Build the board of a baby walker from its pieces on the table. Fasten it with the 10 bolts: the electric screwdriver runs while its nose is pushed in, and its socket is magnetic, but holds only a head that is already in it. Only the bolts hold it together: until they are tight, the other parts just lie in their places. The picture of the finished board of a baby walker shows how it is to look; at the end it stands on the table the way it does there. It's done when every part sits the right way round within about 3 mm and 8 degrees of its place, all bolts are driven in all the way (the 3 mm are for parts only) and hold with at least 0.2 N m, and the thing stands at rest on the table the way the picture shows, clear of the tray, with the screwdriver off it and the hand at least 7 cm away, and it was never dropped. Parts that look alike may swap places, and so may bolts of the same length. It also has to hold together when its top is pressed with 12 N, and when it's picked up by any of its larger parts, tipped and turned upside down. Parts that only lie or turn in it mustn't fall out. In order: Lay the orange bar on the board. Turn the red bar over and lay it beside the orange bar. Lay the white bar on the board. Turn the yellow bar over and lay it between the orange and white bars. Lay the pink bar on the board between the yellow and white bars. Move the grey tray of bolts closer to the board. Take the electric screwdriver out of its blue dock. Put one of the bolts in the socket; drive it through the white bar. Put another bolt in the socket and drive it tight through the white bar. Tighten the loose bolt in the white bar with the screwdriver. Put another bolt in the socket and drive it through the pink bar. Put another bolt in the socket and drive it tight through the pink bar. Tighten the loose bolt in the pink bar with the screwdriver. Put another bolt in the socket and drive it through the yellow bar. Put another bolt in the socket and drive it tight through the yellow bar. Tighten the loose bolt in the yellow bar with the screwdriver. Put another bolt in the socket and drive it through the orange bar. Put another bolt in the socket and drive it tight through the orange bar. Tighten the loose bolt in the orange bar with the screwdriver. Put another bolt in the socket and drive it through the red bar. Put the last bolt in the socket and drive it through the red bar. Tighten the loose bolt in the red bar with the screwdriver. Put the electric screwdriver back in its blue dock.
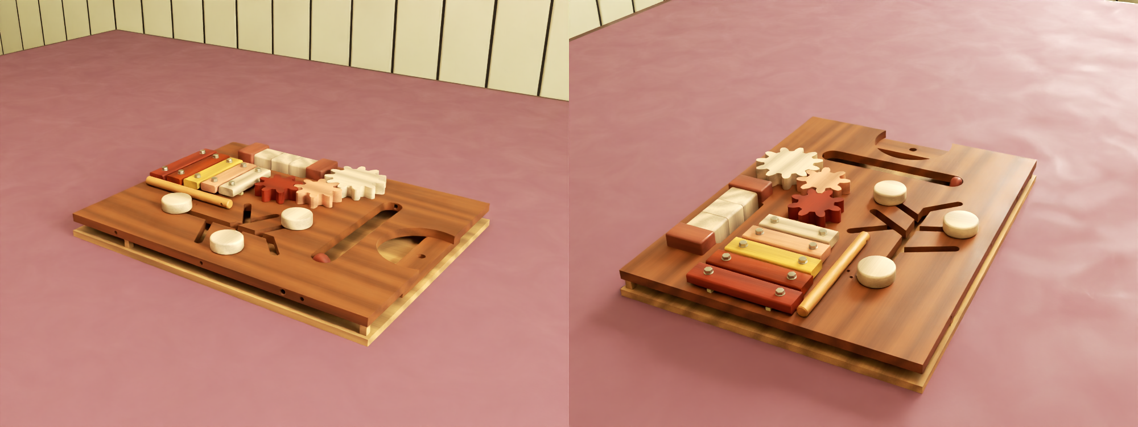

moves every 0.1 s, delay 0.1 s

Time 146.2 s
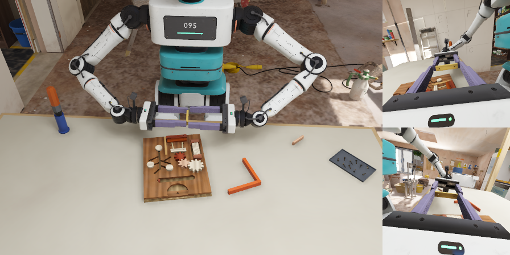C541 R499703502600501494494498400073e384684561 L503703501400502505505500600088e624665535

R496506498502500511500 L536507501500499486500
R497508498502501517500 L542510501500498480460
R497511498502501523500 L548513501499497475460
R496512497503502527500 L552514501500496473460
R496512496503503528500 L554514502501495473500
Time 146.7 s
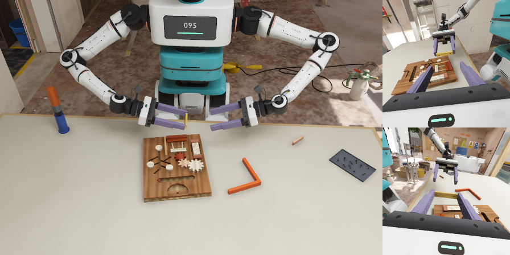C541 R498709501593536493493500400073e378669553 L527709501408540500499499600073e635646549

R496513495503504528500 L553513503501495473460
R495513495504505528500 L552512502502494474481
R494513494504508528500 L551512501503492475500
R493512493505511528500 L552512501503491476500
R493512493507514527500 L554512501504490476500
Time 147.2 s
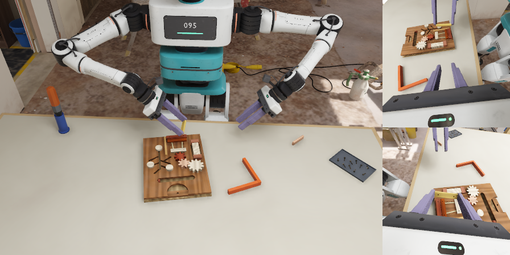C541 R495716498562578488480501402073e384652534 L555716502437577491485500599033e640640566

R492512494508518527500 L556511501505489477500
R492512495509524526500 L557510502506489478500e501502513
R493511496511529523500 L558510504507488479500
R493511497512534519500 L557509505507487480500
R495511498512537515500 L555509505507487482500
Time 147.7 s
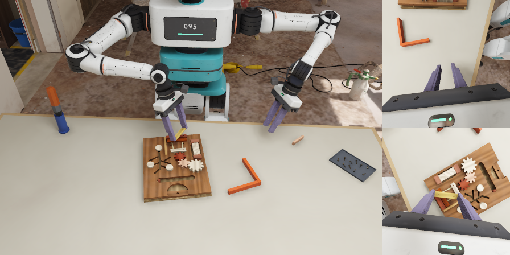C541 R491723495516598489437501422073e405649515 L586721503475596490462500593033e641640574

R496510499511539510500 L552511505508486484500
R498510500508539506500 L549515506508486487500
R498510500506536504500 L543517506506487489500
R499509500504528502500 L533518505504489492500
R500508500502519501500 L521517504503493495500
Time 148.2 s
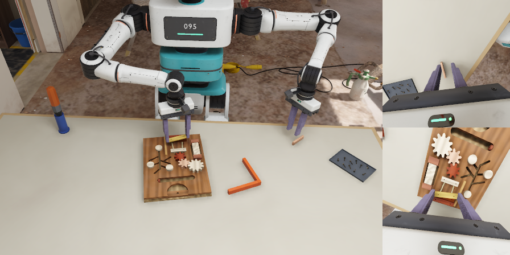C541 R489728494500600499402499478073e416652511 L611729506498600498441500581033e641639574

R500507500501510500500 L510512502502496498500
R501505501500504500500 L503506500
L501502500500500499500
L500501501
hold
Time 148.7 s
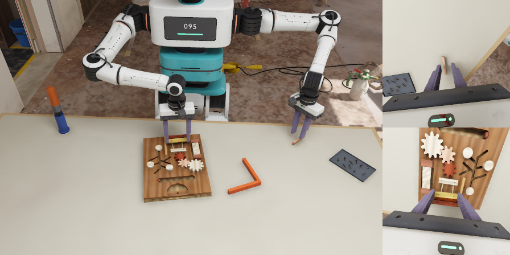C541 R489731494499600500401499488073e416654511 L614733506500600500438501578033e641639572

L500500500
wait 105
R500501500
R500502500
R500503500
hold
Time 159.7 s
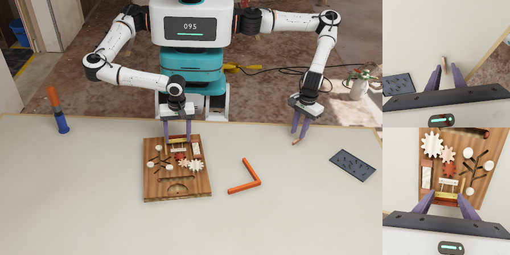C541 R489731494499600500401499488073e416654511 L614733506500600500438501578033e641639572

R499502499
hold
hold
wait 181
R500501500500501501500 L501501500
R500502500 L502504499
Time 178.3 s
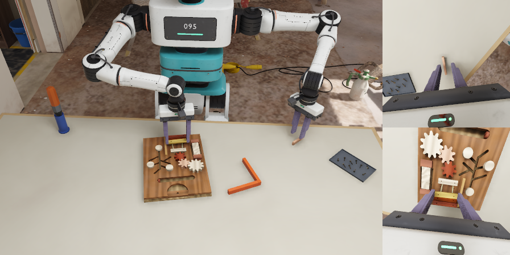C541 R489732494499600500401499488073e416655511 L614733506500600500438501578033e641639572

R500503499500501502500 L503508499
R500503499500501502500 L503510499500499500485
R500504500 L503510499
R500505500 L502510500
L501508500
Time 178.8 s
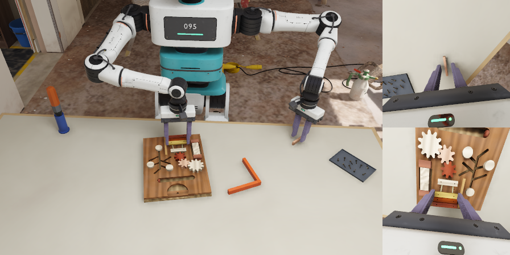C541 R489734494496600500401496490073e418655511 L615738506500600500437500578031e641640571

R500501500500500500514 L501506500
R500500500500500500505 L501505500
L501504500
hold
L500500500500500500489
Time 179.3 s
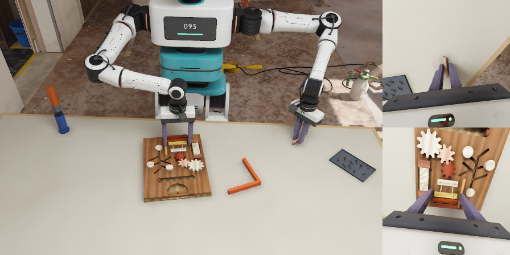C541 R489734494496600500401496490084e418655511 L616741506500600500437501578018e640640570

hold
hold
hold
hold
hold
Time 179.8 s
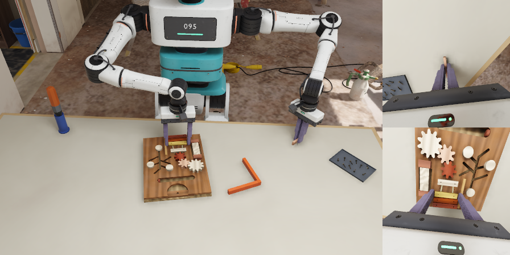C541 R489734494496600500401496490078e418655511 L616740506500600500437501578008e640640570

hold
R500499500
R500497500
R499492500499497500500
R499488501499492499500
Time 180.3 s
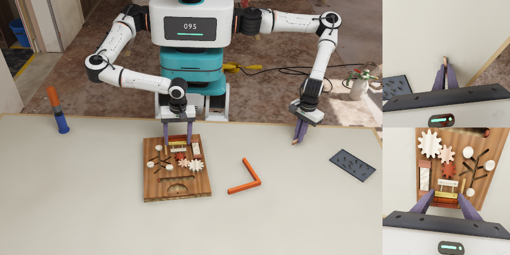C541 R489733494496600499401496488078e418655511 L616740506500600500437501578008e640640570

R500486501499484498500 L500496500
R500485500497475497514 L498491500
R500484501495465495500 L493484500500498500500
R501484501493460493500 L486479500500496500500
R503484501490460490500 L473475499500493500500
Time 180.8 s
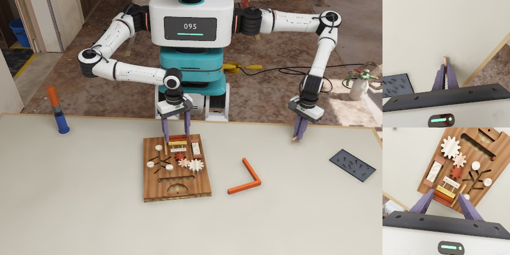C541 R489724495506599492420501440092e410650513 L613734506500600499435501576008e641640571

R504483501488461487500 L463475498500491500500
R505483502488465482500 L456480497500490500500
R506484504489469478500 L453486496501490500500
R506483505490475474500e454507541 L450490496501490500500
R506483506491480472500 L449491497500489501500e491502462
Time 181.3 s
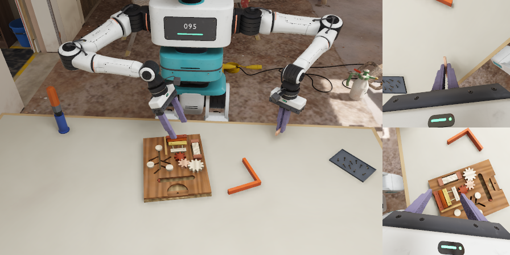C541 R493714497548587486471501404092e388651529 L589724504501600500422501563008e639641559

R505482506493485471500 L447489499500489501500
R504482506495489471500 L446488499500489501500
R503483505496492471500 L448490498500489500500e479501452
R503482504496494471500 L450489496500489500500
R502482504497496471500 L450490496500489500500
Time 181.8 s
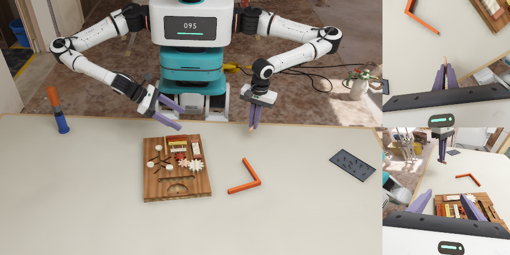C541 R495704500588548493491500400092e376660550 L560718503501600500411501545008e629642534

R502483504498498471500 L449492497500489501500
R501485504498498473500 L450491498500489501500
R501486503498499476500 L451489499500489501500e461496462
R500489503498499482500e509526512 L451488498500489501500
R500493502499499489500 L451487498500489500500e456495469
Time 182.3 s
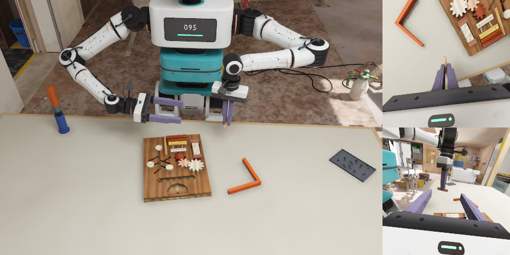C541 R494696502600504494494500400092e378677561 L533713502500600500403500526008e608640512

R500496501500500495500 L450487496500489500500
L451490496500490501500
L453489496500491501500
L458492497500492501500
L466495499500495501500
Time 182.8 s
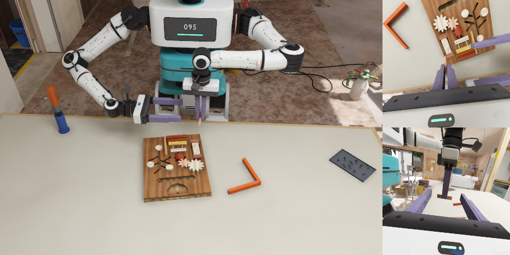C541 R494695502600500494494500400092e379678562 L507707501500600500400500508008e582639500

L474496500499497501500
L483497501
L490498501
hold
L499500500
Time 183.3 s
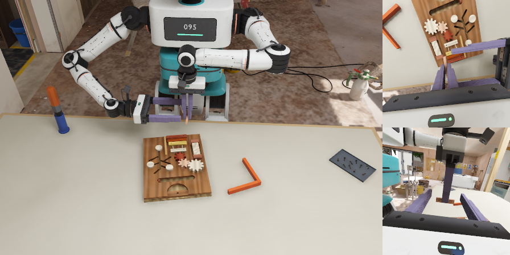C541 R494695502600500494494500400092e379678561 L499705501500600500400500505008e574638499

hold
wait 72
R500500500500500500485
R501502500
R502504500
R503508500
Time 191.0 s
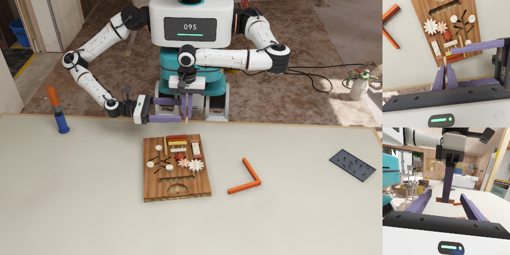C541 R494696502600500494494500400077e379679561 L499705501499600500400499505008e574638499

R504511500499500500500
R505513499
R506513499
R507510499
R506506500
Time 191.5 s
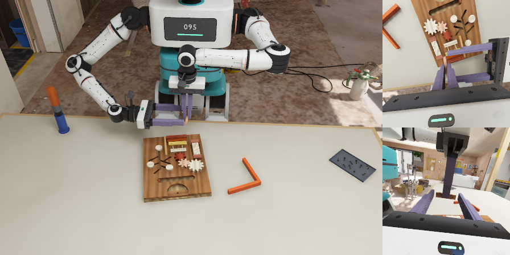C541 R497702501600500494494499400077e383683560 L499705501499600500400499505008e574638499

R505503500
R503501500
hold
hold
R500500500500500500486
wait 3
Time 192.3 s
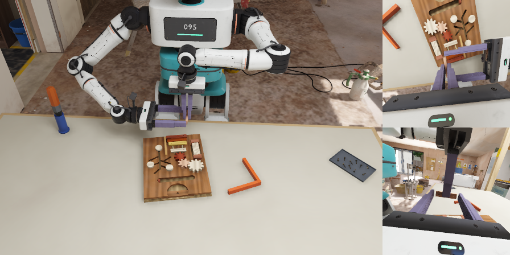C541 R499703502600500494494499400077e383684560 L499705501499600500400499505008e574638499

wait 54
L500500500500500500527
hold
hold
hold
hold
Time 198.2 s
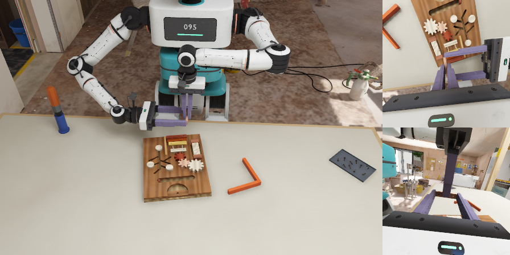C541 R499703502600500494494499400068e383684560 L499705501499600500400499505018e574638499

hold
L500499500
L500496500
L500493500
L503490499
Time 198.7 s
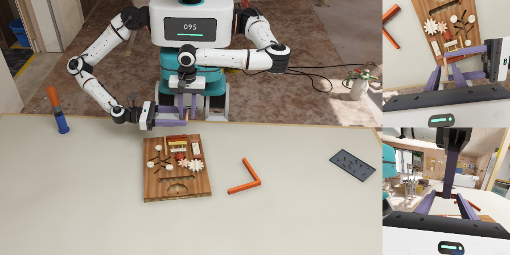C541 R499703502600500494494499400068e383684560 L499704501499600500400499505035e574637499

L510488498500499500500
R499501500500500501500 L520491497500497499500
R498502500500500504500 L530496495501496499540
R497504498501500510500 L539502493501495500540
R497506496501500515500 L545506492500494500540
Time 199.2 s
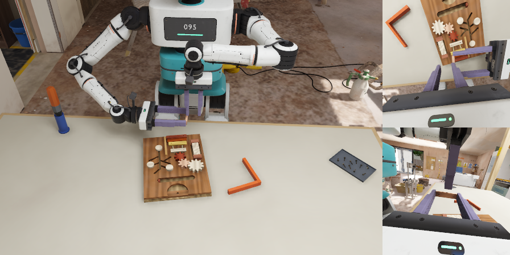C541 R498704501600504494494499400068e382681559 L509700499500600500400500500035e587636502

R498510495502501521500 L548508492500493500540
R498512495502501525500 L549508492500493500540e545502523
R497512494502502528500 L550509492500494499540
R496513493503504528500 L550510493500494499540
R495513493504505528500e505462465 L548509492500494500537
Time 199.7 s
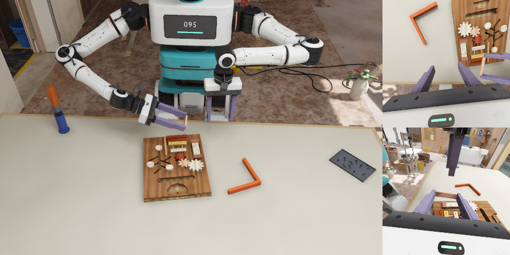C541 R497710499588546493492500400068e379659545 L536705495500600500401500488096e611638515

R494511493504506527500 L547506490500494500500e532502530
R494512492505509528500e520471464 L547505491500494499500
R493511490505512528500 L548506491500494499500
R492513490507517528500 L548509491501493499500
R493511490509522526500 L548508489500493499500e519498529
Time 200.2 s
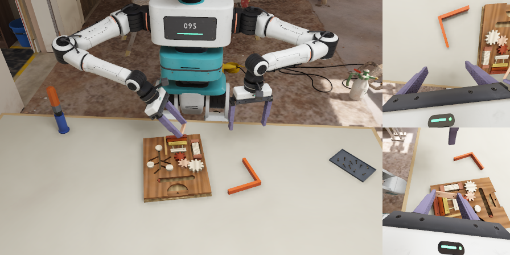C541 R494717494552584487475501403068e391645525 L562708489499600500403499477122e627641532

R493512492511528524500 L548509492500494500500
R493512493512532521500 L548509493499494500500
R494513496512536516500 L549508494500493499500
R496511496511538512500 L550505493500493499500
R498510497509539508500 L550506493500494499500
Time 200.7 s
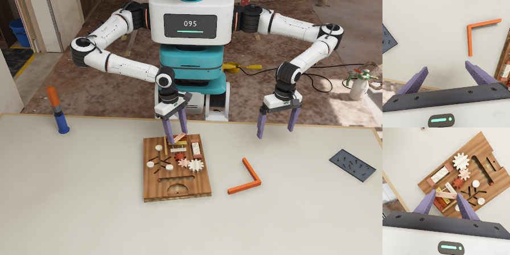C541 R490724490509599492425501434068e413641511 L589713485500600500406500465122e635640546

R500510498507538505500 L549509491499494500500
R500511499504531502500 L548510491499494500500
R499510499502523501500e505504498 L549509492500493499500
R499508500501514501500 L550508491500493499500
R500505500501506500500 L550508491500494499500
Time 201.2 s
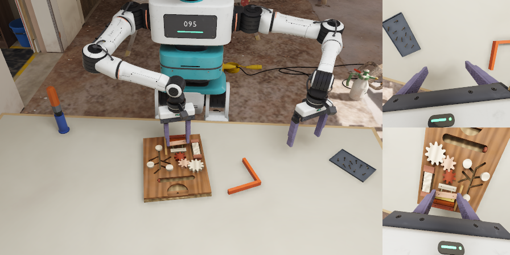C541 R489730489499600500401499485068e419644509 L616718481500600500411500453122e637642553

R500503500 L550508492499494499500e500497499
R500502500 L550509493499494499500
L550509491500493499500
L549511490500493499500
L546512490499494499500
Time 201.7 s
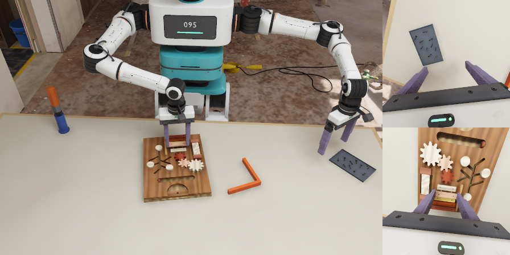C541 R489731489499600500401499488068e419645509 L644722476500600500418500443122e636642549

L542513491499495499500
L533515493500495499500
L523517495500496499500e491506481
L513514497
L506509498
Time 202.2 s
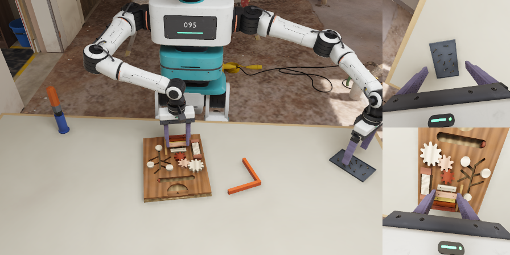C541 R489731489499600500401499488068e419645509 L663730472500600500423500436122e631646539

hold
hold
L500500500
hold
hold
hold
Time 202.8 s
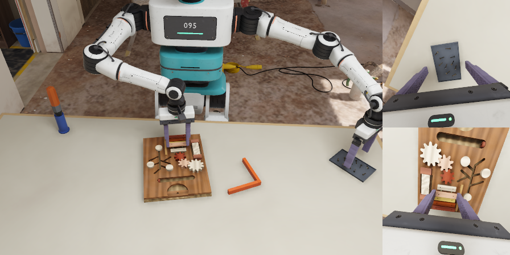C541 R489731489499600500401499488068e419645509 L663732472500600500423500436122e631647539

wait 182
R500501500500500501500 L500502500
R500502501500500502500 L499504500
R500504501500500502500 L499508500
R500505500499500502500 L499512500
R500505500 L498515500
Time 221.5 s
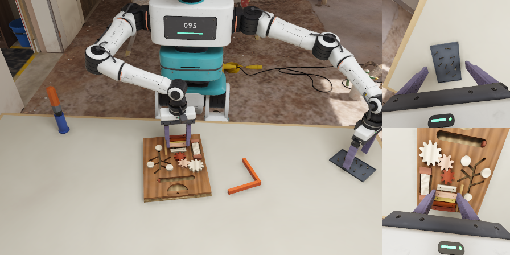C541 R489732489496600500401496488068e421645508 L663735472500600500423500436122e630648538

R501505501500501501500 L498515499500499500484
R500504500 L499512499
R500503500500500500514 L499508499
R500501500500500500505 L499504500
L499502501
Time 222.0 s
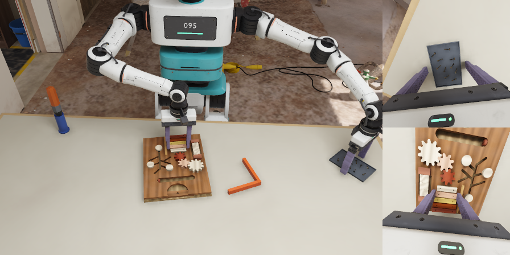C541 R489734489496600500401496489068e422646508 L662741472500600500424500435106e629650536

R500500500
hold
L500500500500500500460
L500500500500500500460
L500500500500500500490
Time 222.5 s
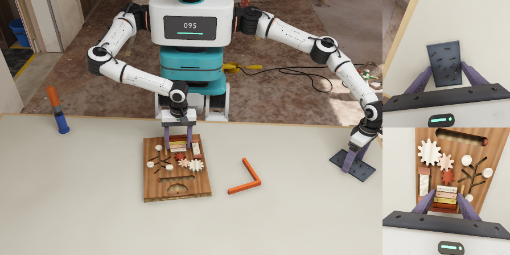C541 R489734489496600500401496489073e422646508 L662741472500600500424500435096e629650537

L500500500500500500490
L500500500500500500490
R500499500
R500497500
R498491501500499500500
R496486502500499499500
R489480503500498498500
R479475505501497498489
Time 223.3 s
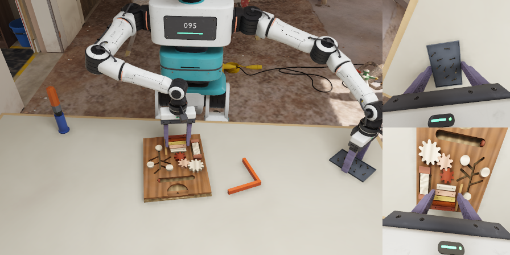C541 R488730490497600500401497488073e418643509 L662741472500600500424500436096e629650537

R468474509501496498500 L500498499
R460476512501495499500 L500495499
R455478513500494499500 L497488500
R452479513500494500500 L493481501500499500500
R451479513501495500500 L487472504499497500500
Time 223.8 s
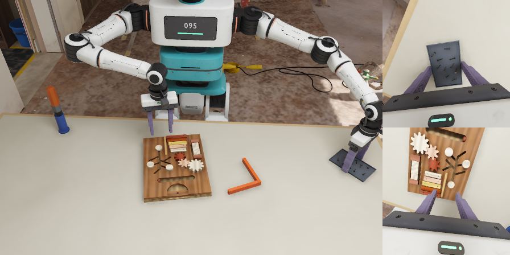C541 R468716495500600499402500478062e395636522 L661739472500600501424501435096e631649539

R452481514501495501500 L481471504499495500500
R452482514501495501500 L473474507500494501500
R452482512501494501500 L464479508500494501500
R453482511501494500500 L460484510500493500500
R454482512500495500500 L459489510500493501500
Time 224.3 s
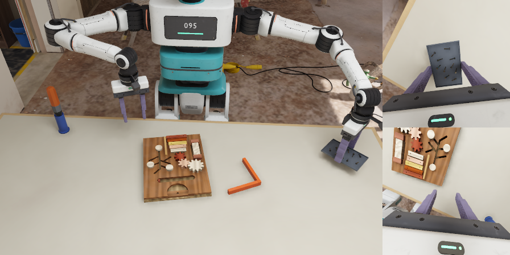C541 R442706502500600500405500468062e376633544 L647728476501600500431500428096e636643550

R453482512500495501500 L459493510500493501500
R453482512500494501500 L458497510500493501500
R452482511501494501500 L458499510500493501500
R451482511501495501500 L458498510500493501500
R451481512500495500500 L458497510500493500500
